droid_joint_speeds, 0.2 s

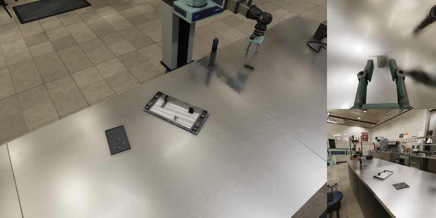R joints -3 87 64 64 -22 -79 78, 675 -49 832, 17 -37 -91, -95 -32 -5, 39. Torso joints 580. Base. Camera 1376 -1156 1647, -56 36 -74, 54 84 -1

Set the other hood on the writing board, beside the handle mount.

[-0.11, -0.09, 0.009, 0.009, -0.13, 0.00, 0.04, 0.60, 0.000, 0.000, 0.000, 0.00]
